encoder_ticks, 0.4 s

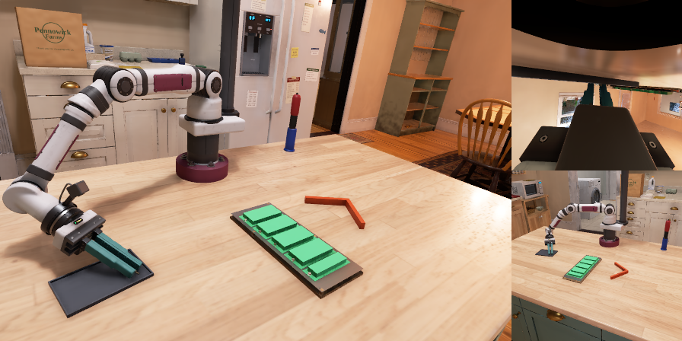R joints 67 81 58 33 97 10, 370 -332 16, 71 57 -41, -62 78 0, 10. Camera 863 -447 431, -73 56 -39, 58 81 9
2814,2970,2704,2420,3156,2166,10

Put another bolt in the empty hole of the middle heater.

2812,2969,2705,2422,3151,2170,0
